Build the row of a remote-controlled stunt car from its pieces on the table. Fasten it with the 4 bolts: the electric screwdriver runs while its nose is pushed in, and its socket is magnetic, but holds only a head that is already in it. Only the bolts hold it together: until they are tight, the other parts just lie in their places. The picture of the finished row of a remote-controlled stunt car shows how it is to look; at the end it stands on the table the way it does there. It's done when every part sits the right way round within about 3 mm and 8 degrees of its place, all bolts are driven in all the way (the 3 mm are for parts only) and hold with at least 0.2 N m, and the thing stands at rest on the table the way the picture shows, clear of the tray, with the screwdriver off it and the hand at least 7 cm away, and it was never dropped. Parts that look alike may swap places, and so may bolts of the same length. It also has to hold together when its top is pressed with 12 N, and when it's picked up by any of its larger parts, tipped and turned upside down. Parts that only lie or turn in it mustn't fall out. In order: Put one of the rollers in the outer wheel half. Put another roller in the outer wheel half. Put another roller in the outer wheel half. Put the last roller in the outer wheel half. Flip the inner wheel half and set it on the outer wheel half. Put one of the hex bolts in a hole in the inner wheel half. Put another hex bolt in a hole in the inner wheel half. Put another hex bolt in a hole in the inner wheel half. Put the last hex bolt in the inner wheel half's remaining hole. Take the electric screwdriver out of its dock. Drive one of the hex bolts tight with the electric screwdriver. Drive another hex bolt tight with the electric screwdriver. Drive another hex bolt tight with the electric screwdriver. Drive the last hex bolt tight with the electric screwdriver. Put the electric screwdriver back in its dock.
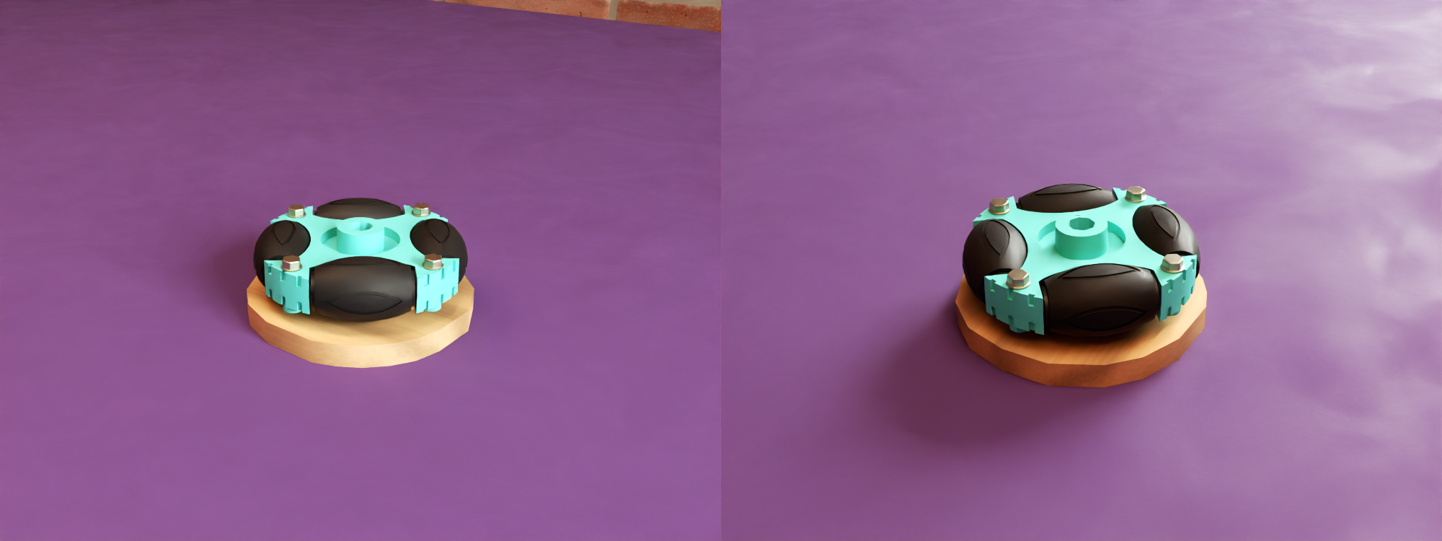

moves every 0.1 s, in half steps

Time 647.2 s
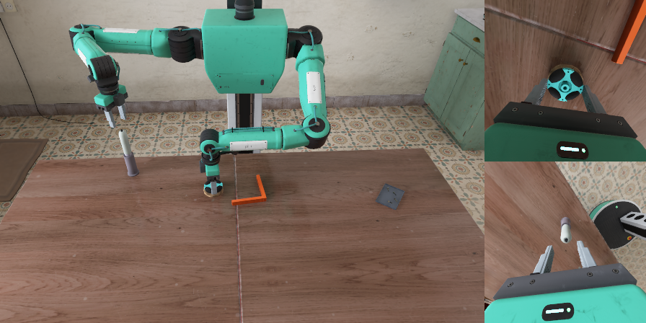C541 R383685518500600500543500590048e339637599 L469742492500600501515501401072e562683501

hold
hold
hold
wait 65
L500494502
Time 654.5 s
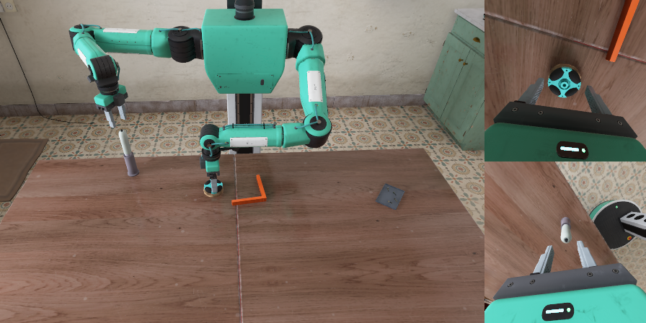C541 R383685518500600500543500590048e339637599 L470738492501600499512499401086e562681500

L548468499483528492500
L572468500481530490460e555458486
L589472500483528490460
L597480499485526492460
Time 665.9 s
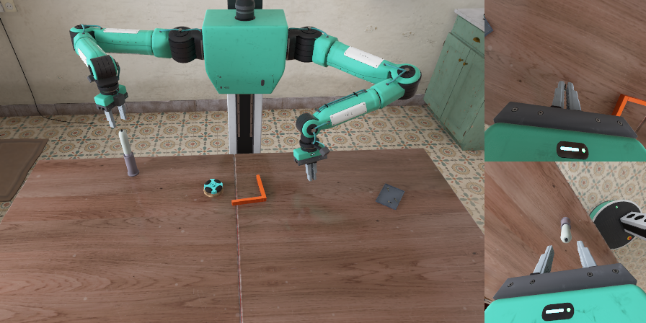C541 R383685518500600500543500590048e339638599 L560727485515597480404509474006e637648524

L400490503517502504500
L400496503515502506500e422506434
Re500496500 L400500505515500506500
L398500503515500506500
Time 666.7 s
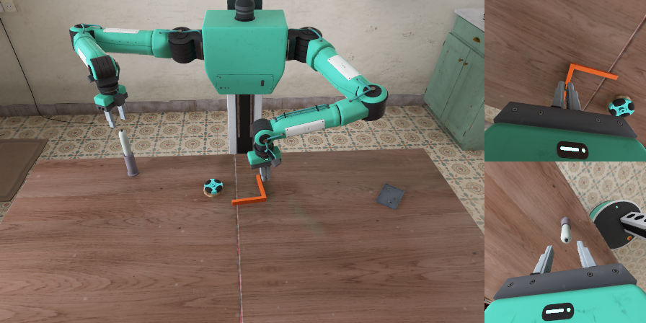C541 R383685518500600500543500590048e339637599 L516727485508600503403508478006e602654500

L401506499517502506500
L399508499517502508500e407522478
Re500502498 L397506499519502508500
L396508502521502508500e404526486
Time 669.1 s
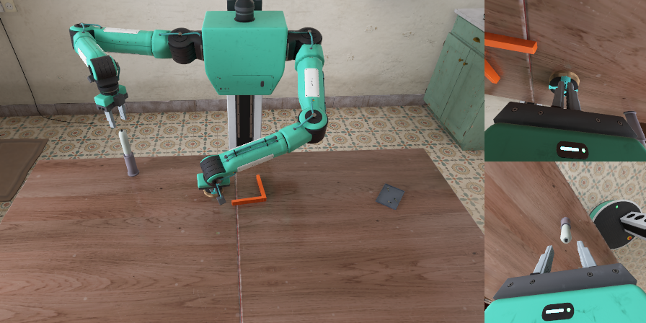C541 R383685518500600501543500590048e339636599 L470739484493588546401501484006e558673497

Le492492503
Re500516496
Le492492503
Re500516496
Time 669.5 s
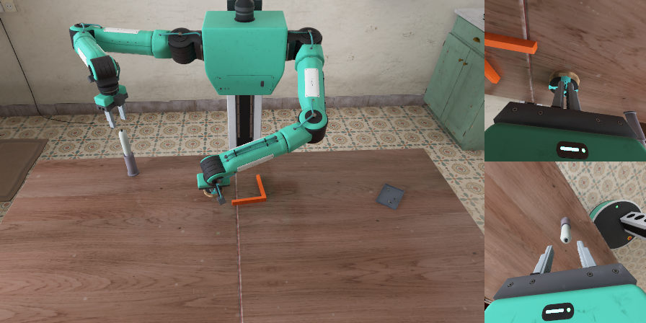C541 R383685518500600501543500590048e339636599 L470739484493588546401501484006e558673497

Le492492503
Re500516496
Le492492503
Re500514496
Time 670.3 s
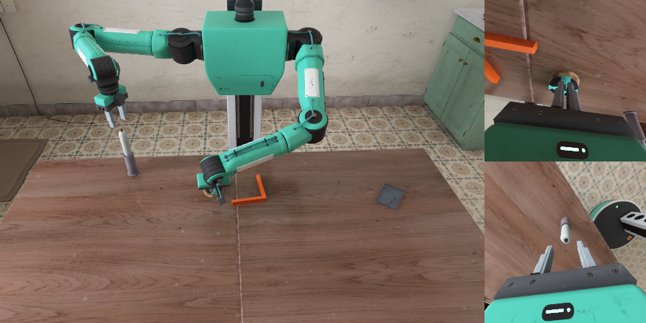C541 R383685518500600501543500590048e339636600 L470739484493588546401501484006e558673497

Le492492503
Re500514496
Le492492503
Re500514498
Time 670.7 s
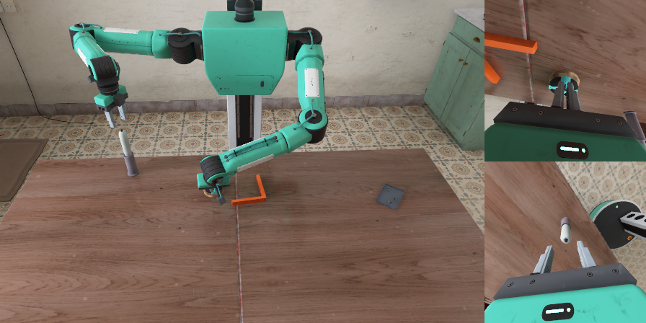C541 R383685518500600501543500590048e339636599 L470739484493588546401501484006e558673497

Le492492503
hold
hold
hold
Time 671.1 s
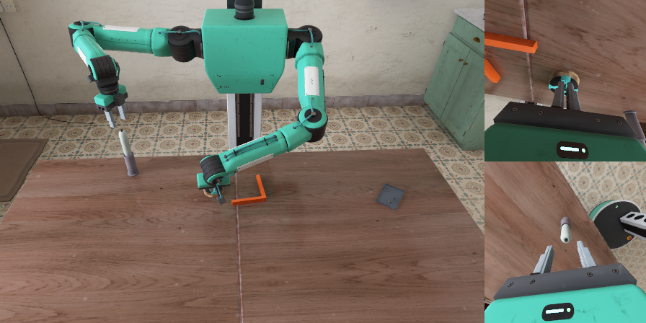C541 R383685518500600501543500590048e339634600 L470738484493589546401501484006e557672497

hold
hold
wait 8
L502500502
L504504500499500494500
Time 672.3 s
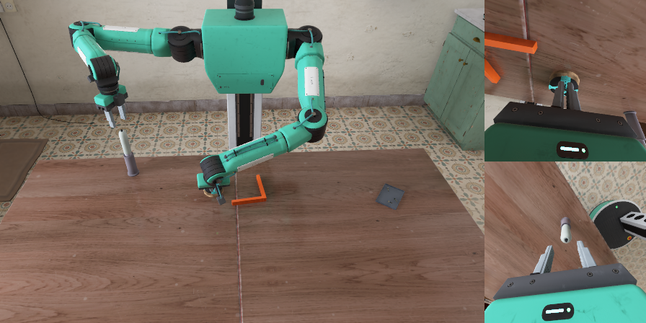C541 R383685518500600500543500590048e339634600 L470739484493589546401501484006e557672497

L506506497501500490500
L504504500
L502502502
hold
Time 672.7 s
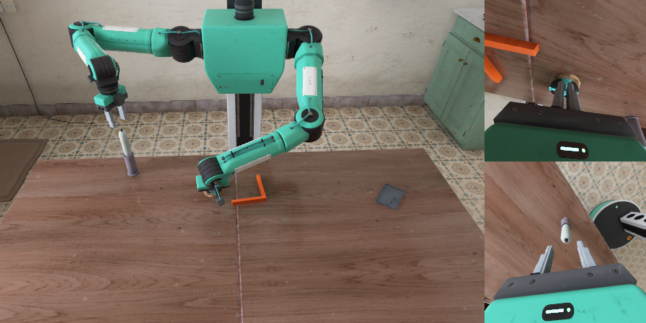C541 R383685518500600500543500590048e339634600 L470740483497589546401505484006e555672497

L502500502
hold
L502502502
hold
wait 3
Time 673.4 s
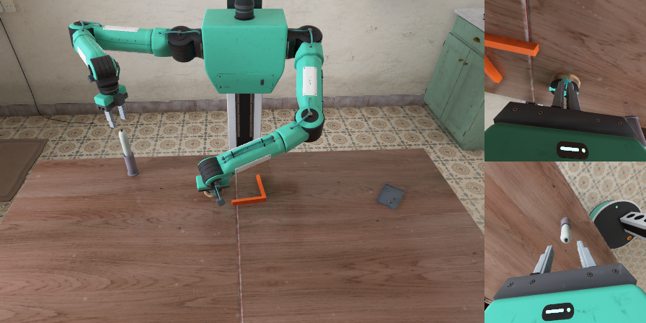C541 R383685518500600500543500590048e339634600 L470740483497588547401505484006e555672497

L502504502
hold
hold
hold
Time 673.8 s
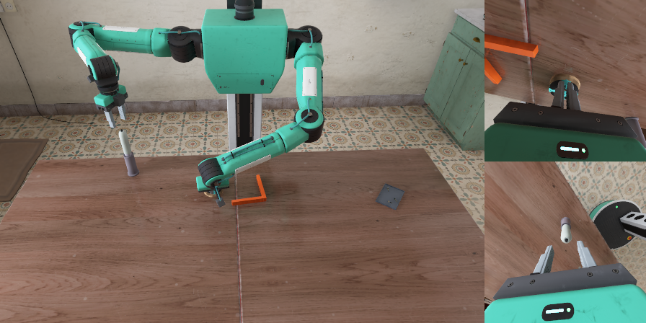C541 R383685518500600501543500590048e339634600 L470740483497588546401505484006e555673497

hold
hold
hold
hold
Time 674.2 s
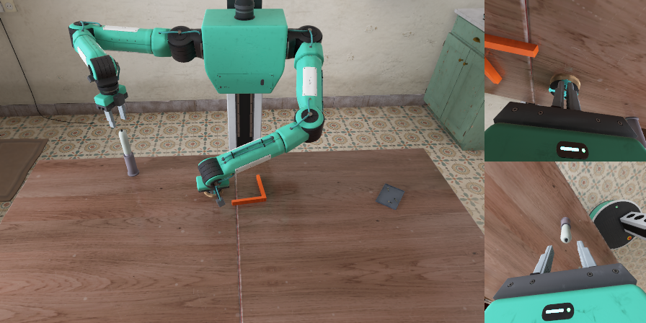C541 R383685518500600500543500590048e339634600 L470740483497589546401505484006e555673497

hold
hold
hold
hold
hold
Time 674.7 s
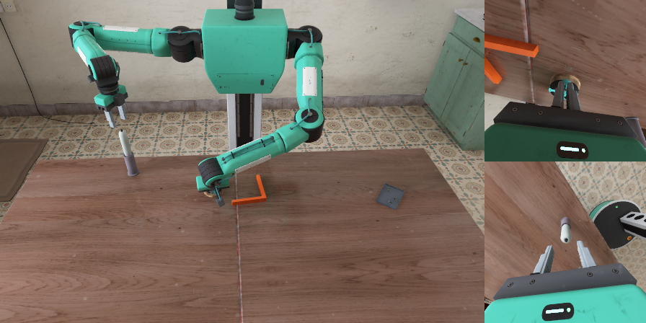C541 R383685518500600500543500590048e339634600 L470740483497589546401505484006e555673497

hold
hold
hold
hold
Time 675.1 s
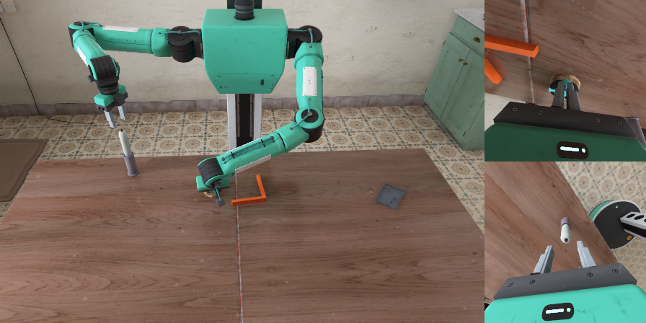C541 R383685518500600500543500590048e339634600 L470740483497589546401505484006e555673497

hold
hold
hold
hold
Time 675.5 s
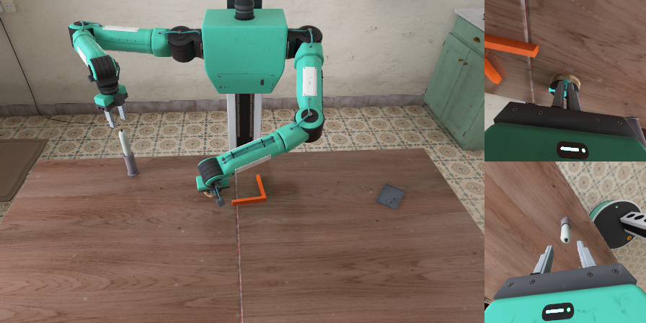C541 R383685518500600500543500590048e339634600 L470740483497589546401505484006e555673497

hold
hold
hold
hold
hold
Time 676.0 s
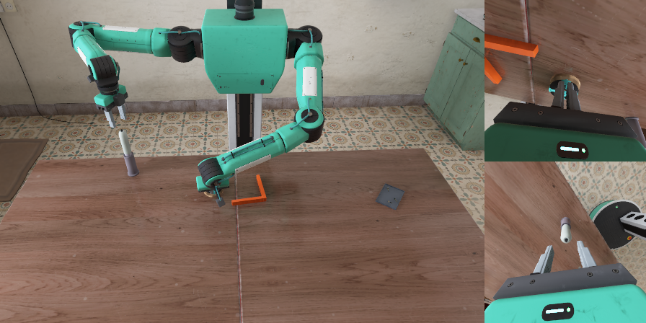C541 R383685518500600500543500590048e339634600 L470740483497589546401505484006e555673497

hold
L500500502
L500502502500500500514
L500502502500500500507
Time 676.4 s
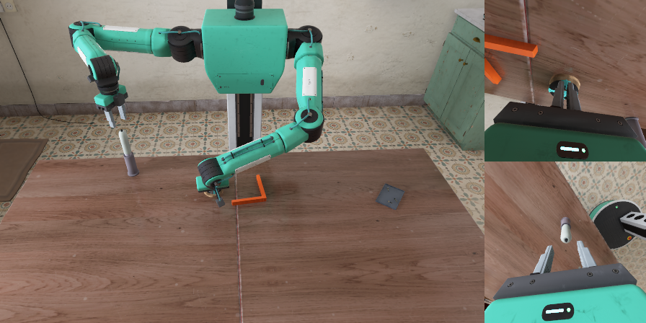C541 R383685518500600500543500590048e339634600 L470741483497589546401505484017e554673497

hold
hold
hold
hold
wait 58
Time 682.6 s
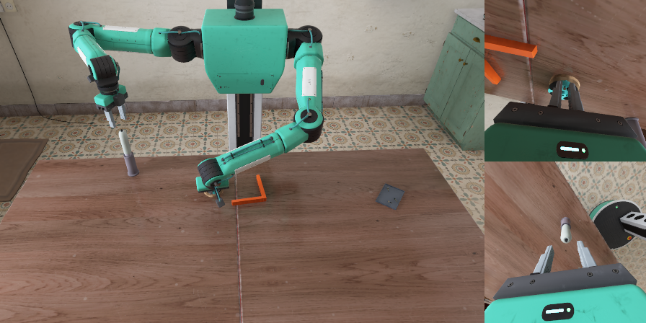C541 R383685518500600500543500590048e339634600 L470741483497589546401505484013e554673497

L502492498
L503482494
L505472489496500498500
L509466489489500495500
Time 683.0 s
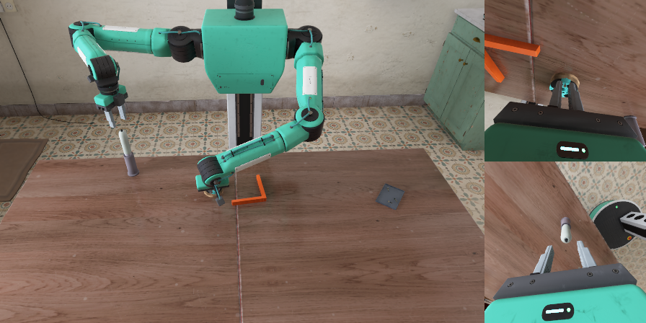C541 R383685518500600500543500590048e339634600 L471737481498589545401506484013e555671497

L525464491481500494500
L545466493475498491506
L574470494473498491500e571454486
L594474496473498491500
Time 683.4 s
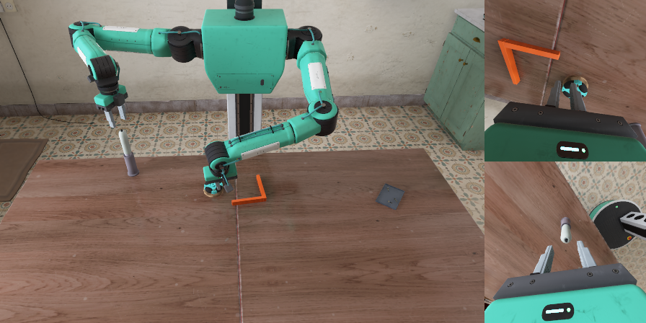C541 R383685518500600500543500590048e339634600 L482731480503596528402509482019e564663494

L606478496475498491500
L604482498477498492500
L602486499479498494500e590470512
L600492499481498494500
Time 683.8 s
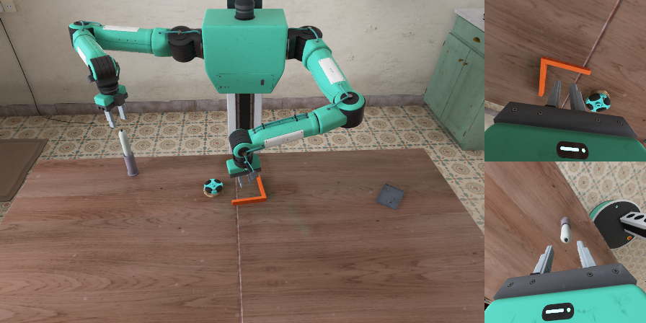C541 R383685518500600501543500590048e339634600 L503728479508599511403510478019e585656495

L600492497481500494500
L602494499483500494500
L606492496483498494500e586476531
Re500506498 L606494496483498496500
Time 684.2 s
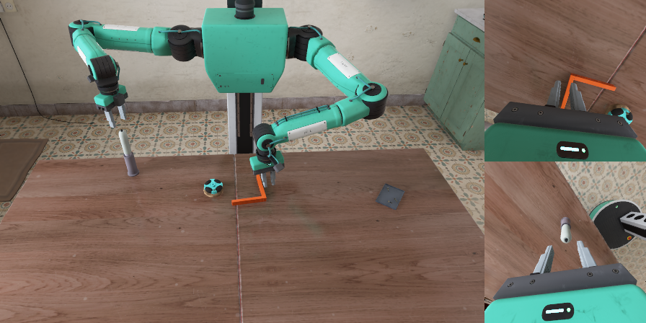C541 R383685518500600500543500590048e339633600 L525726478512599499404511476019e604651501

L606496498483498496500e583482541
Re500510498 L607496502485498496500
L603492501485500496500e578480550
Re500512496 L601500503485500496500
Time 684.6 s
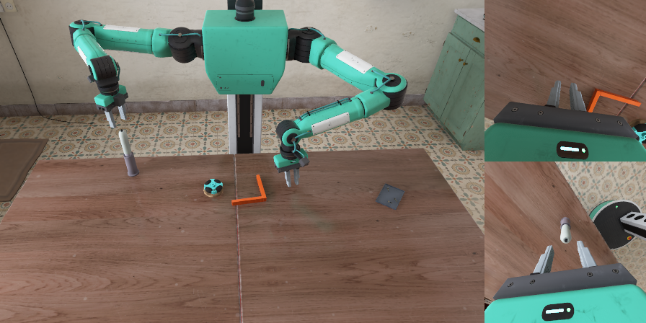C541 R383684518500600500543500590048e339633600 L546726477514598488404511474019e622649511

L600496497483498496500e571482557
Re498512496 L599506501485498496500
L599500499483498496500
L597506501485500496500
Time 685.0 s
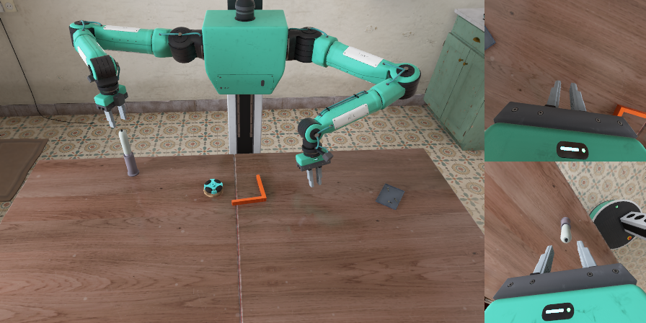C541 R383685518500600500543500590048e339634600 L567727477517596477405510472019e637646524

L599502501485498496500
L599504503483498496500
L601504501483498496500e553494579
L601504501483500496500
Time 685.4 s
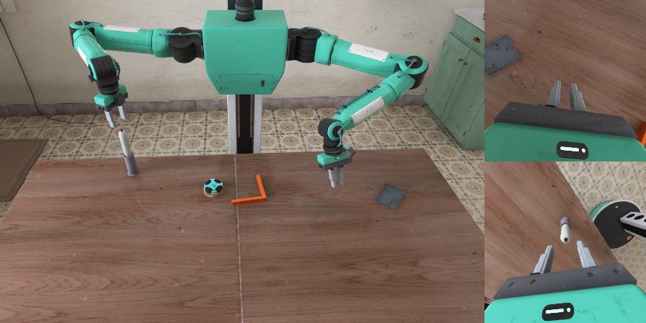C541 R383685518500600500543500590048e339634600 L587728477520592466405510470019e649646540

L600504499483500496500
R500498502 L600508499481498496500
L600510497481498496500e531496579
Re500500498 L602510497481500496500
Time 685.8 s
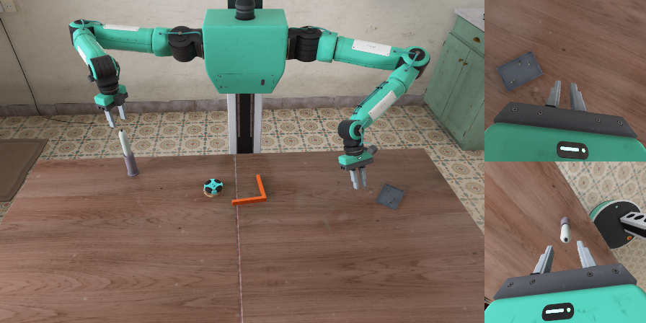C541 R383684518500600500543500590048e339633600 L608729476523586455406508468019e658646558

L600510499479500496500e523494576
Re500516498 L601514501477498496500
L601510501475498497500e515490567
Re500514498 L601522507473498497500
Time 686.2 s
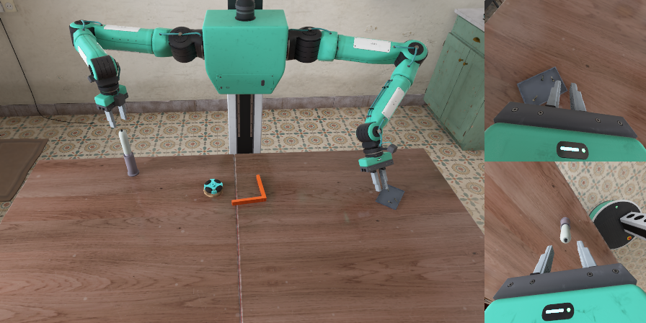C541 R383684518500600500543500590048e339634600 L630733476525577442406505466019e662646574

L593520504469500495500e507490545
Re498510498 L577534506467500496500
L548530501471500495500e500498500
Re500512498 L523536504479500496500
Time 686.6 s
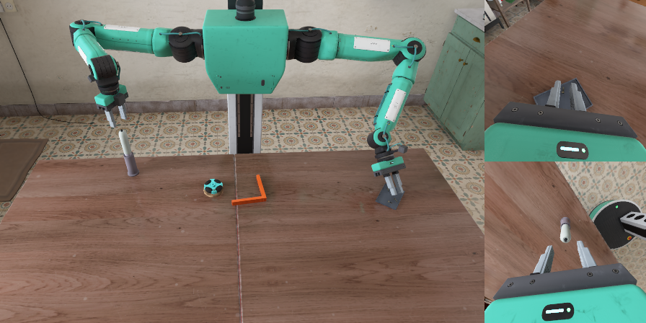C541 R383684518500600500543500590048e339634600 L644739476527563427406501466019e663646581

L504518500488500499500e498504482
Re498508498 L500510504
L500496500
hold
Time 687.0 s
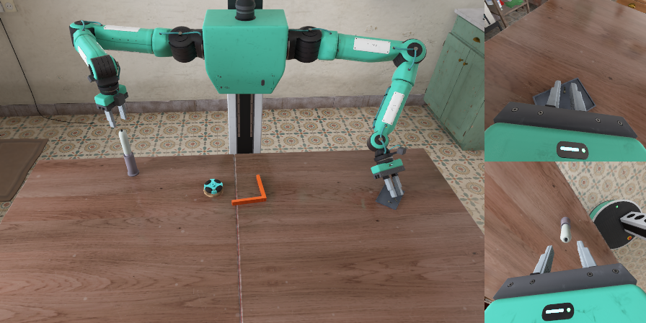C541 R383685518500600500543500590048e339634600 L644741476528560425406500465019e663647579

hold
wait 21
L500500502
L498508500
L498514500
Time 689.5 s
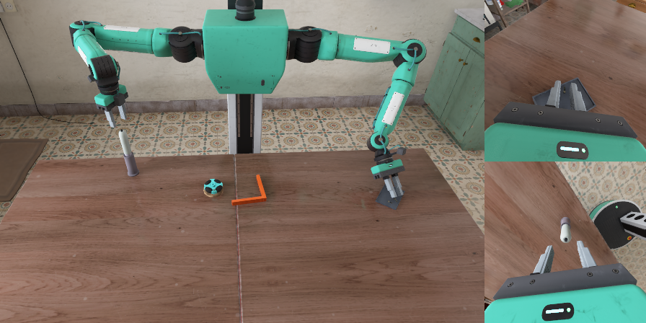C541 R383685518500600500543500590048e339634600 L644742476528560425406500465019e662647578

L498514500
L500508502
L498506502
L498506502
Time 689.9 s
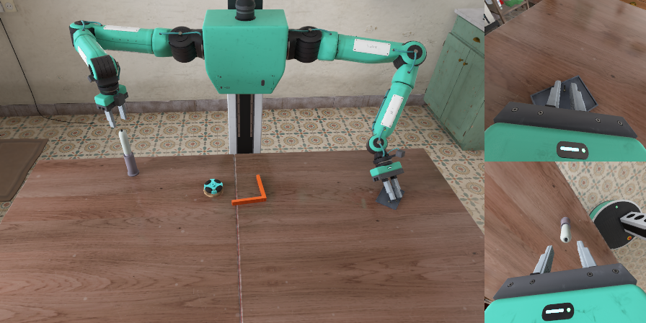C541 R383685518500600500543500590048e339634600 L644745476528560425406500465019e662648576

L498504502
L500502502
hold
hold
L500500500500500500481
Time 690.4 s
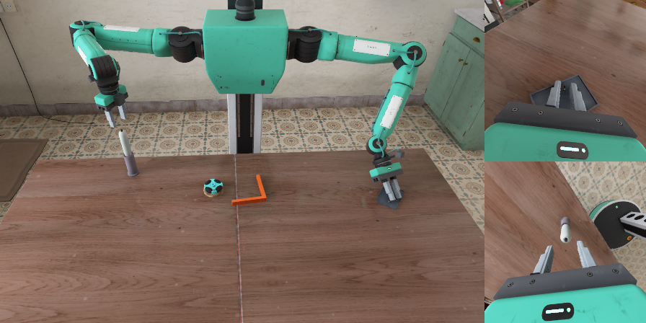C541 R383685518500600500543500590048e339634600 L644745476528560425406500465019e662648576

hold
hold
hold
L500500502
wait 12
L500498502
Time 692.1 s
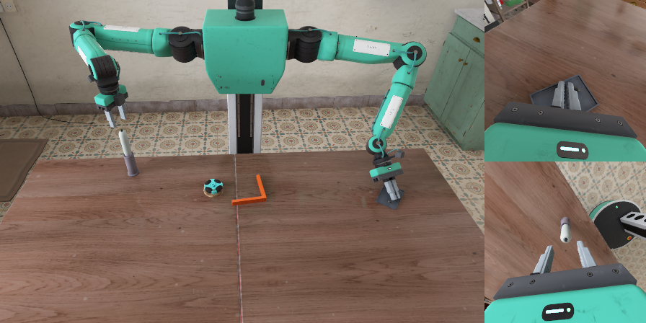C541 R383685518500600500543500590048e339634599 L644745476528560425406500465006e662648576

L498486502
L498472502500498504500
L492464503504496514500
L482464504507494523500
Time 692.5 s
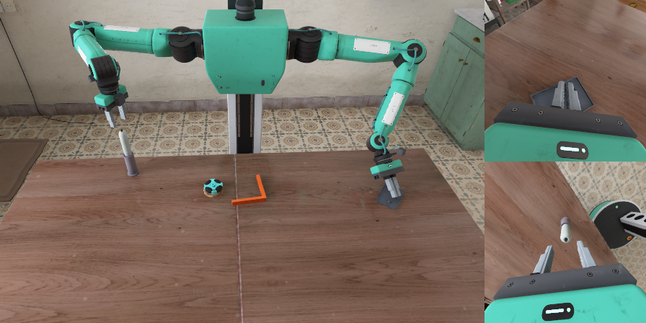C541 R383685518500600501543500590048e339634600 L643741476526562426407497464006e663647579

L458466507509492531500
L439468509512490533500
L418470509512490533500
L406470508511488531500
